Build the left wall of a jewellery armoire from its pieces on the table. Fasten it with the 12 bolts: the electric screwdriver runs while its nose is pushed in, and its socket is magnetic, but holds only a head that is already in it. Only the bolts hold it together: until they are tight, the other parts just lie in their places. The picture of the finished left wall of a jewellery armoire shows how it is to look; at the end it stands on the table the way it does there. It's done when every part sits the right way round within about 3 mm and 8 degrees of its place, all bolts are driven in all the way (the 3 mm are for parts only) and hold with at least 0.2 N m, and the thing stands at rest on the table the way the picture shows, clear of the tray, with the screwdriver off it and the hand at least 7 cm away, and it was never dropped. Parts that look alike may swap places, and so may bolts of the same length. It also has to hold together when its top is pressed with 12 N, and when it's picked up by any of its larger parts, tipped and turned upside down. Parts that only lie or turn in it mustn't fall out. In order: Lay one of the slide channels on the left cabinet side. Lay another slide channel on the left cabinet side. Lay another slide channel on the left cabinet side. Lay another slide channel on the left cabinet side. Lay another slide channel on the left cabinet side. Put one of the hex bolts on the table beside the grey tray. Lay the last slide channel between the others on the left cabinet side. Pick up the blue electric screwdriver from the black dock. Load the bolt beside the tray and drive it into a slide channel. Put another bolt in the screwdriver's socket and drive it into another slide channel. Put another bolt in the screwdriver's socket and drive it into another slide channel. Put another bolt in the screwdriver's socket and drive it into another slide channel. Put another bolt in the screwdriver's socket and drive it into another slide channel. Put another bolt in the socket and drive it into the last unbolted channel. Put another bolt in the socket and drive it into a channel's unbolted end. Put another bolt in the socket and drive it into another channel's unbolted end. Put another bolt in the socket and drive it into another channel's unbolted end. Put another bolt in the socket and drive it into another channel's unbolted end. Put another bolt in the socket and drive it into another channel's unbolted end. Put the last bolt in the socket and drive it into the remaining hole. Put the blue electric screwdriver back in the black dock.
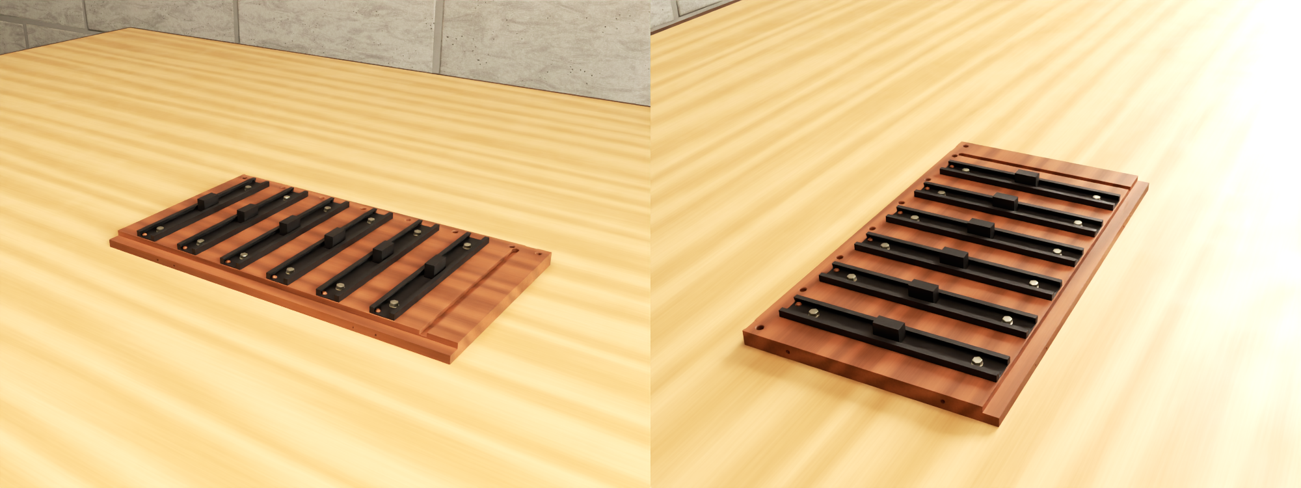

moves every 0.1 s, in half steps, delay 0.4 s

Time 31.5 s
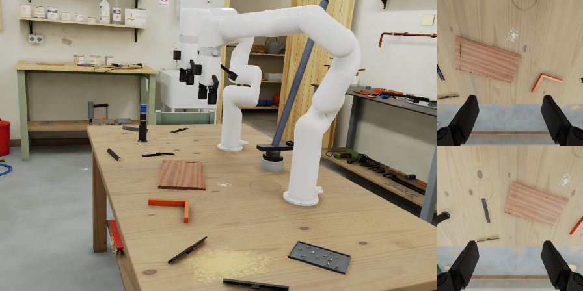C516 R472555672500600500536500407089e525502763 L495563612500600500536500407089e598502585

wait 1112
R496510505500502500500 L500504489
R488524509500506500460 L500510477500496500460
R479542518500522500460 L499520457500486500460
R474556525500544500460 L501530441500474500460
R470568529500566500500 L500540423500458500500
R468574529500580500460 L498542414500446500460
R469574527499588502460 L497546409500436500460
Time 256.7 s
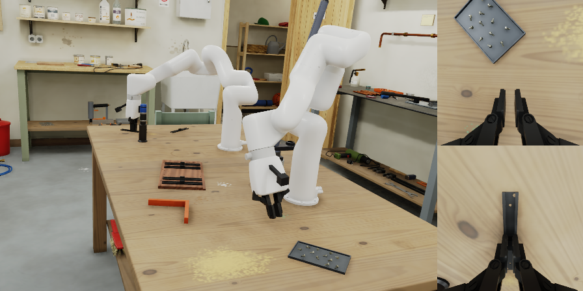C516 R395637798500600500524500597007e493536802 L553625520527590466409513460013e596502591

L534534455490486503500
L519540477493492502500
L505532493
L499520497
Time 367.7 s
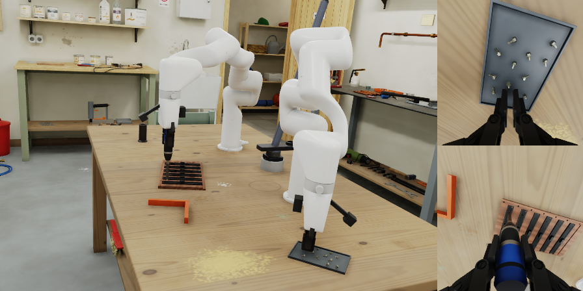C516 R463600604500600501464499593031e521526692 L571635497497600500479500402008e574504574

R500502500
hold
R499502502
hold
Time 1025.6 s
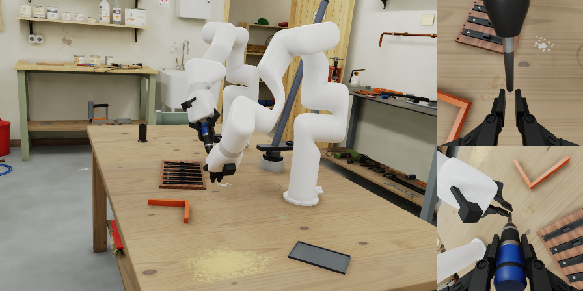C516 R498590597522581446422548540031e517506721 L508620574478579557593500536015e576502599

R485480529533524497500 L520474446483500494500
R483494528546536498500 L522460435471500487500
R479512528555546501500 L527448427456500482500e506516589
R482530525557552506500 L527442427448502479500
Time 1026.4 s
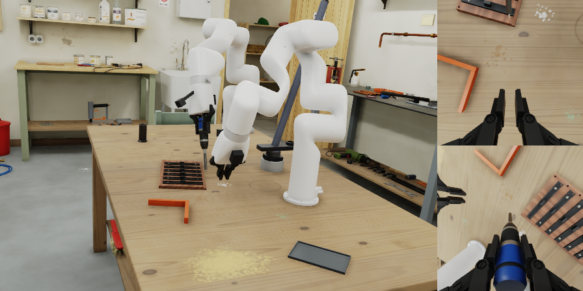C516 R494587604512594469437532571031e518506722 L513611558485591538593500536015e577503611

R500526500 L512480474488500493500
R500514500 L507490488493500495500
R499506502 L502496494
hold
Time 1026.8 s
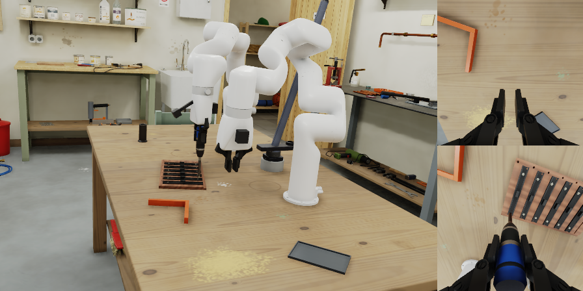C516 R491597607500600498464501593031e518512710 L519599544498600504593500536015e577509627

hold
hold
hold
hold
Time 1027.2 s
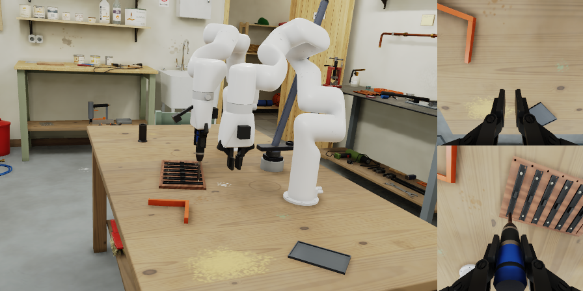C516 R491600607499600500464500593031e518513708 L520597541500600500593500536015e576511629

hold
hold
hold
hold
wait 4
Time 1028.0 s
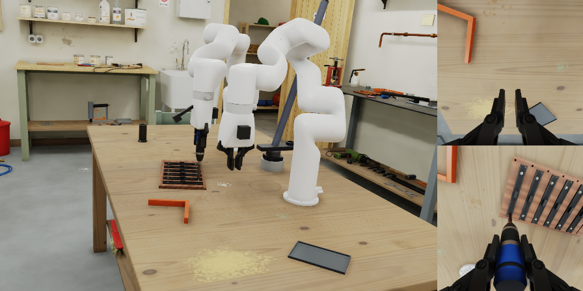C516 R492600607499600499464500593031e518513708 L520597541500600500593500536015e576511629

hold
hold
hold
hold
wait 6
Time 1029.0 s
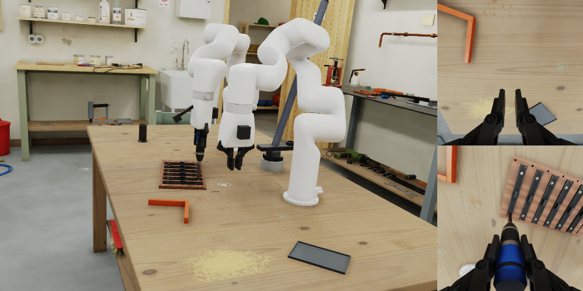C516 R492600607499600499464500593031e518513708 L520597541500600500593500536015e576511629

hold
hold
hold
hold
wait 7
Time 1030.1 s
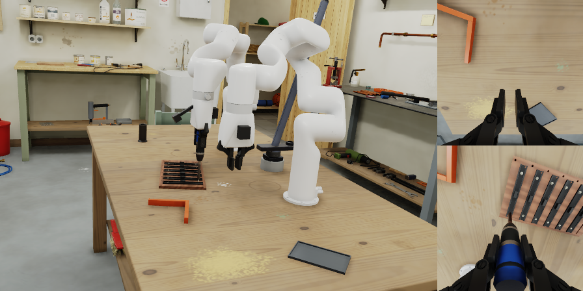C516 R492600607499600499464500593031e518513708 L520597541500600500593500536015e576511629

hold
hold
hold
hold
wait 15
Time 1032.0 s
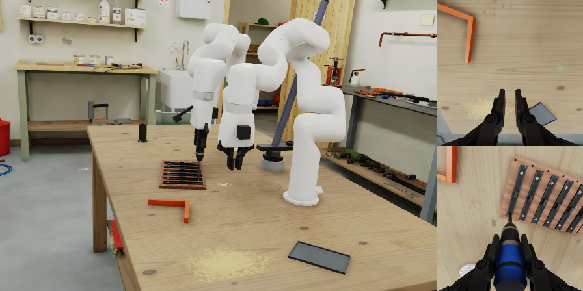C516 R492600607499600499464500593031e518513708 L520597541500600500593500536015e576511629

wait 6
R500500500
R500504500
R501510503
R501508503
R502502501
R501500498
hold
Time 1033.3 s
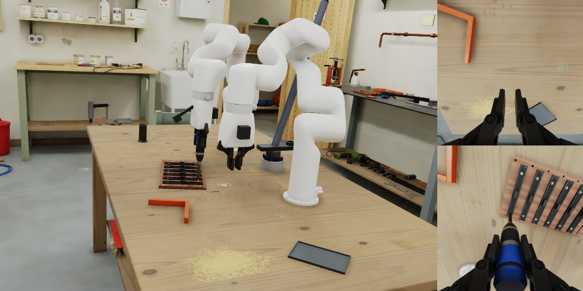C516 R492600607499600499464500593031e518513708 L520597541500600500593500536015e576511629

hold
R500500500
hold
R500502500
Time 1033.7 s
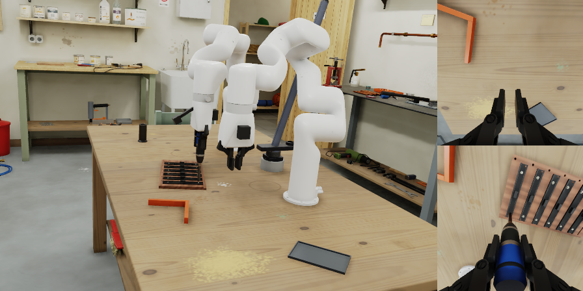C516 R492602607499600499464500593031e518513708 L520597541500600500593500536015e576511629

hold
hold
hold
hold
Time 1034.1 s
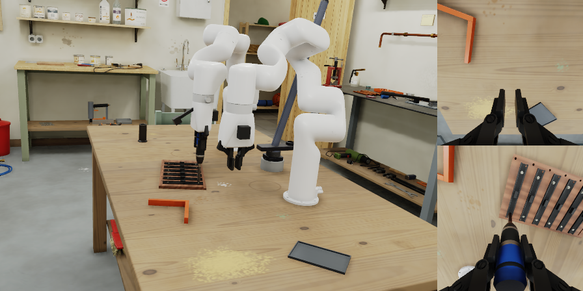C516 R492602607499600499464500593031e518513708 L520597541500600500593500536015e576511629

R498498499502500501500
hold
R500498500
hold
hold
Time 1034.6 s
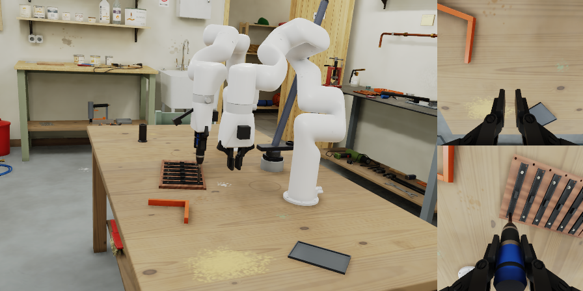C516 R492603607499600499464500593031e518513707 L520597541500600500593500536015e576511629

hold
hold
hold
hold
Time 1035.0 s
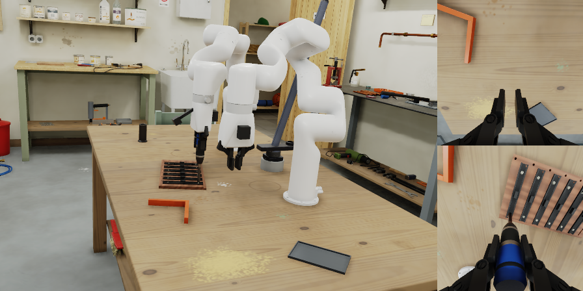C516 R492602607499600500464500593031e518513707 L520597541500600500593500536015e576511629

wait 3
R499502502
R499504502
R500506504
R500506504
R500510504
R500516504
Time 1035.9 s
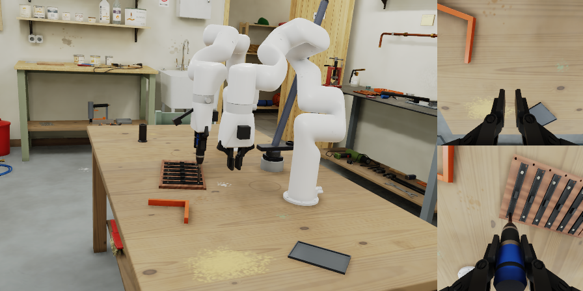C516 R492603607499600500464500593031e518513707 L520597541500600500593500536015e576511629

R500520506
R502518507
R502518505
hold
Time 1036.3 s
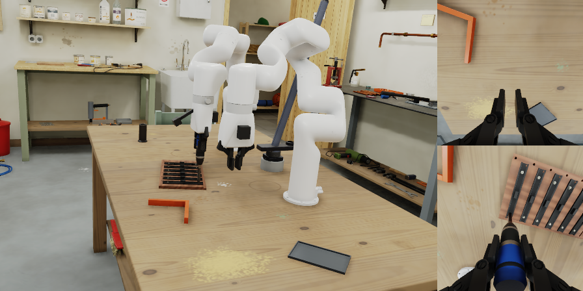C516 R492604607499600499464501593031e518513708 L520597541500600500593500536015e576511629

R500518504
hold
hold
hold
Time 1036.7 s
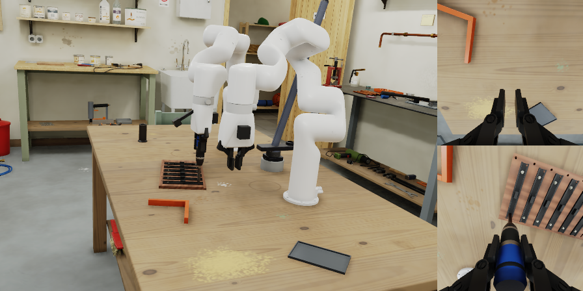C516 R492604607499600498464501593031e518513708 L520597541500600500593500536015e576511629

hold
hold
hold
hold
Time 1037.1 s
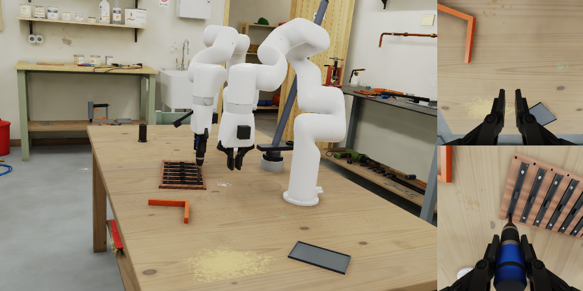C516 R492605607499600499464501593031e518513707 L520597541500600500593500536015e576511629

R500518504
hold
hold
R502516507
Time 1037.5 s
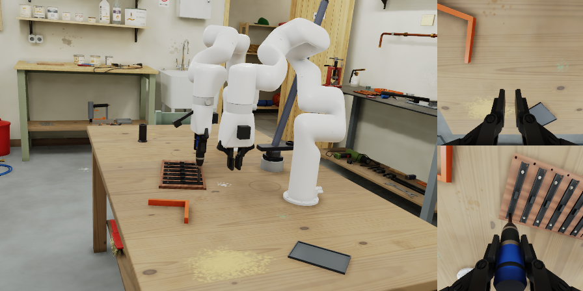C516 R492605607499600499464501593031e518513707 L520597541500600500593500536015e576511629

hold
R500516506
hold
hold
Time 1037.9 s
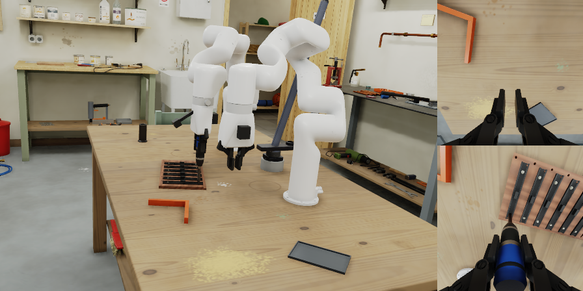C516 R492605607499600499464501593031e518513707 L520597541500600500593500536015e576511629

R500518504
hold
hold
hold
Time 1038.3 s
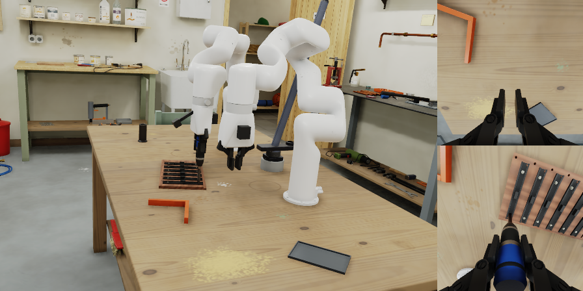C516 R492605607500600499464501593031e518513707 L520597541500600500593500536015e576511629

R502518507
hold
hold
hold
